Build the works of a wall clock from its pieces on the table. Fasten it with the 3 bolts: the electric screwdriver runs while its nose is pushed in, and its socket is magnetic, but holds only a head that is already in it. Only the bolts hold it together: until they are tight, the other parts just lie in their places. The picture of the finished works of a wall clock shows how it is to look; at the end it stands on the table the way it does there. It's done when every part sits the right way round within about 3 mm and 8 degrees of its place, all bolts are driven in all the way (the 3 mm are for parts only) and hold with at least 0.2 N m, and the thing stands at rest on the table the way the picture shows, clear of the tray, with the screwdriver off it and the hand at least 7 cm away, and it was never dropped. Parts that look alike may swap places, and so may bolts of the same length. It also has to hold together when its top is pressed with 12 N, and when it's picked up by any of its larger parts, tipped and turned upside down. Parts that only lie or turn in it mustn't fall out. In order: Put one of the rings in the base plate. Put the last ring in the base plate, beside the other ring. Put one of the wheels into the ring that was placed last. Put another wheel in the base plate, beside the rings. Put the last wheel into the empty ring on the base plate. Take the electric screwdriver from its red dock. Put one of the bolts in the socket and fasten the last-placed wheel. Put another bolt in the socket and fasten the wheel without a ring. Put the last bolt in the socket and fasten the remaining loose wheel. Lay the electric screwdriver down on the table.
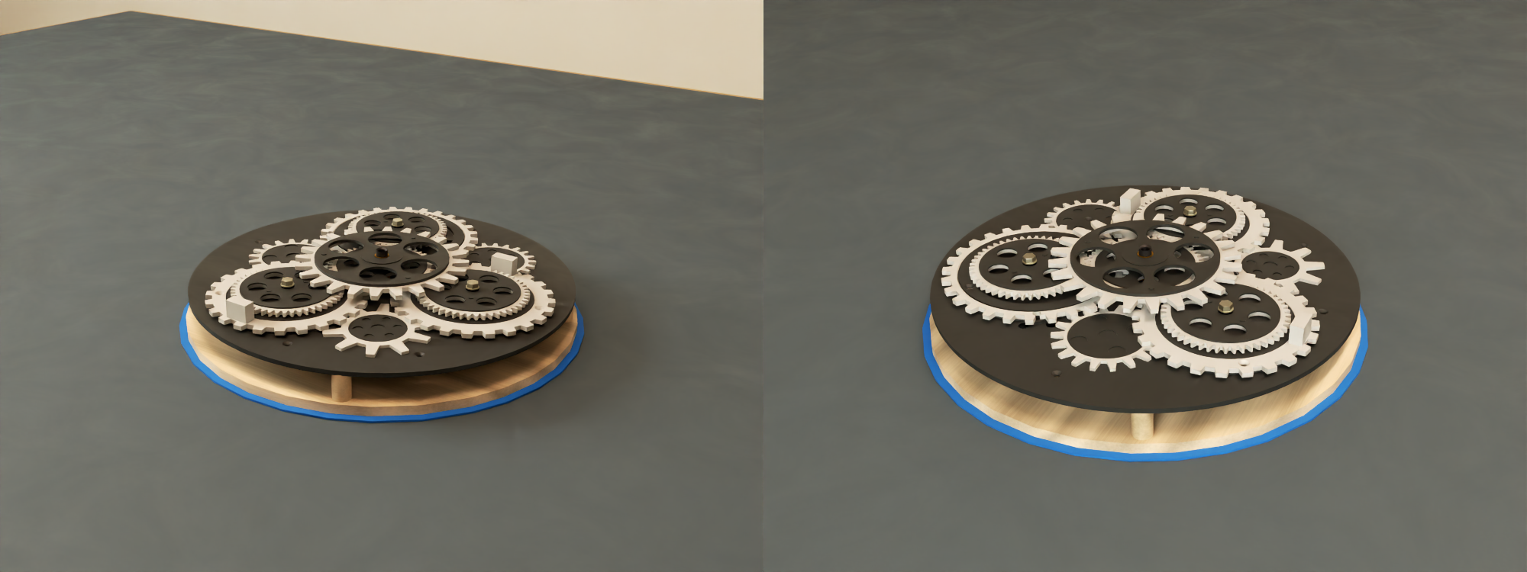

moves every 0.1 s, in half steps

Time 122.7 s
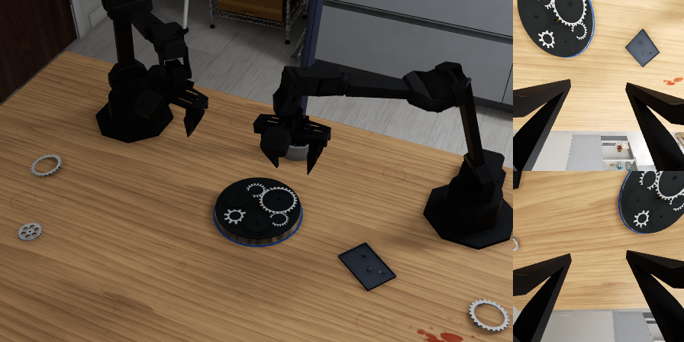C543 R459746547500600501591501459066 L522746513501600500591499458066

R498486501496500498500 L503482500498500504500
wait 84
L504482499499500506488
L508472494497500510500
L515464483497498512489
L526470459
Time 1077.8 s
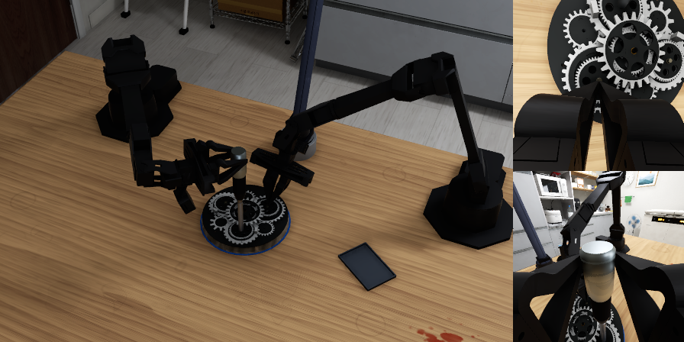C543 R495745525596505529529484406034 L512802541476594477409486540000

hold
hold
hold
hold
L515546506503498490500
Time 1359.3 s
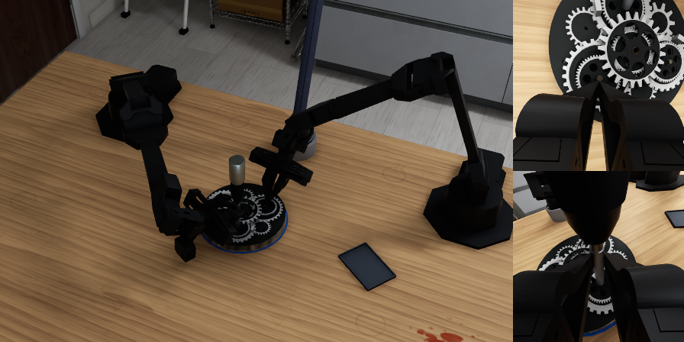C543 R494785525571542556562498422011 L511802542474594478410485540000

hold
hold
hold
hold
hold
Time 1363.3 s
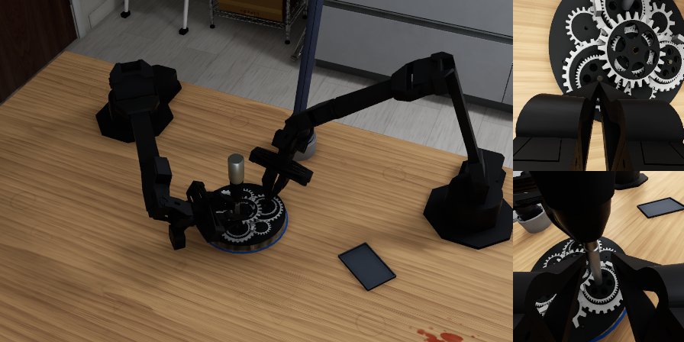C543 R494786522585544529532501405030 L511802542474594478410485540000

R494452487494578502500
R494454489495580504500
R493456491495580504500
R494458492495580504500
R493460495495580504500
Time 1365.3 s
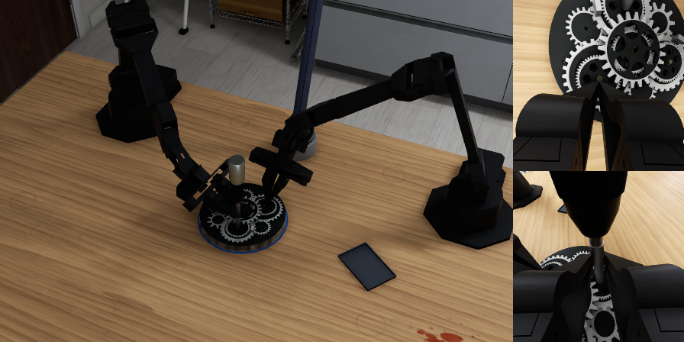C543 R491787520569554452442503419011 L511802542474594478410485540000

R515476493490436497500
R513476494490432497500
R512476496490430497500
R510476497490430497500
R510476500489430496500
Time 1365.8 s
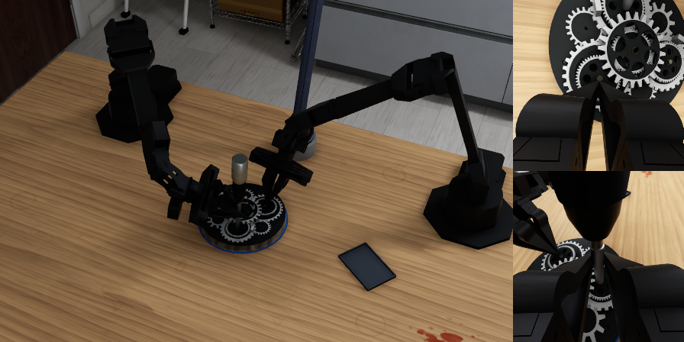C543 R493786521584553486484501401011 L511802542474594478410485540000

R508476501489430496500
R508476501488430497500
R508476504488428497500
R509476505488428494500
R505476506488430494500
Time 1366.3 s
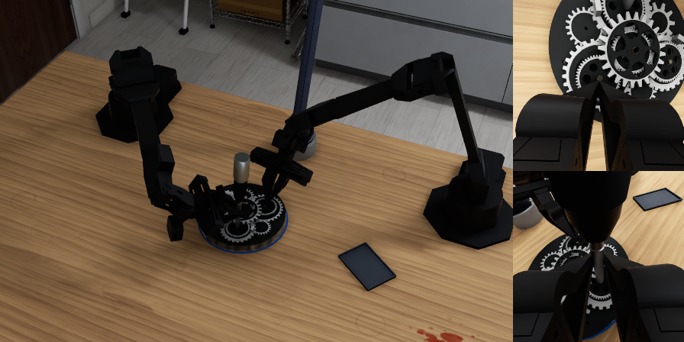C543 R494786523581553526531499405011 L511802542474594478410485540000

R505476506491436495500
R504476505489446496500
R504478505491460495500
hold
hold
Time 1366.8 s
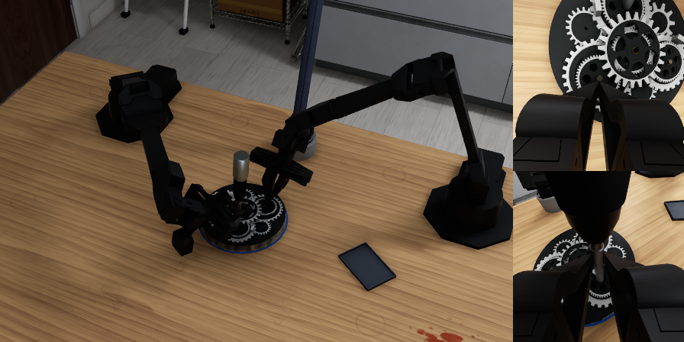C543 R494786525569553550561496421011 L511802542474594478410485540000

hold
hold
hold
hold
hold
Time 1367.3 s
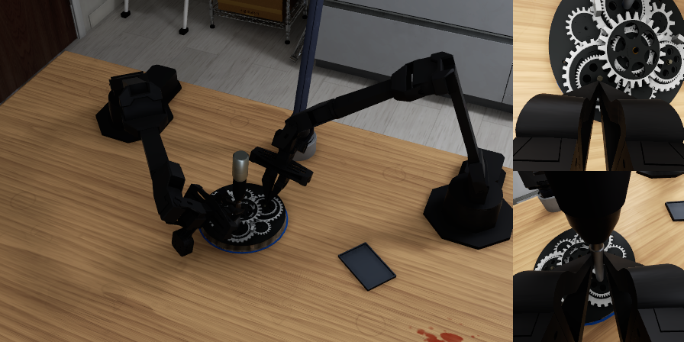C543 R494785525568553550561496421011 L511802542474594478410485540000

R508480501495498497500
hold
hold
hold
hold
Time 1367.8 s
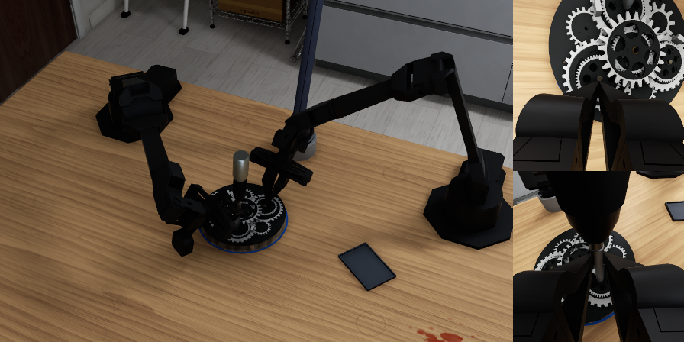C543 R494785525568553550561496421011 L511802542474594478410485540000

hold
hold
hold
hold
hold
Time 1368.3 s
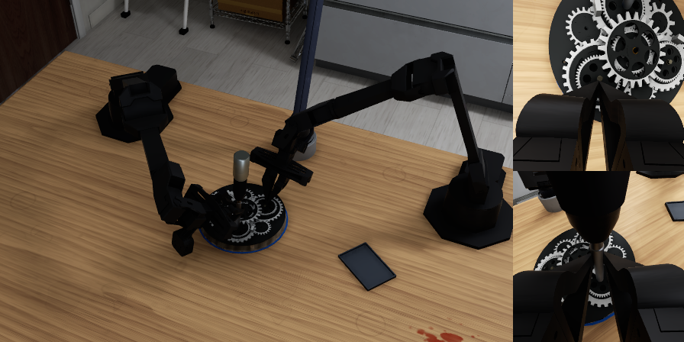C543 R494785525568553550561496421011 L511802542474594478410485541000

hold
hold
hold
hold
hold
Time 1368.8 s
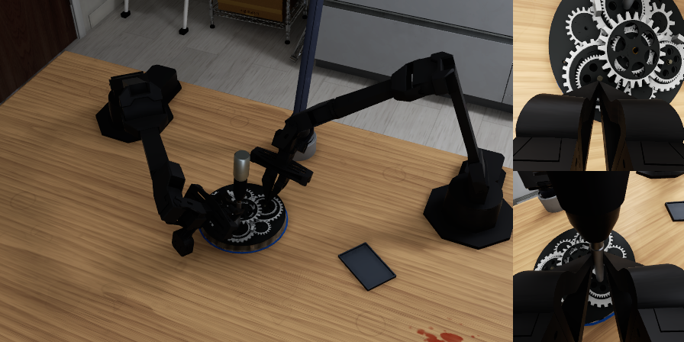C543 R494785525568553551561496421011 L511802542474594478410485541000

hold
hold
hold
hold
hold
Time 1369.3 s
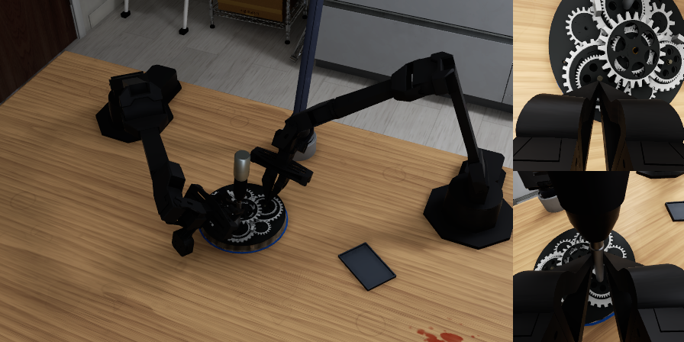C543 R494785525568553550561496421011 L511802542474594478410485541000

hold
hold
hold
hold
hold
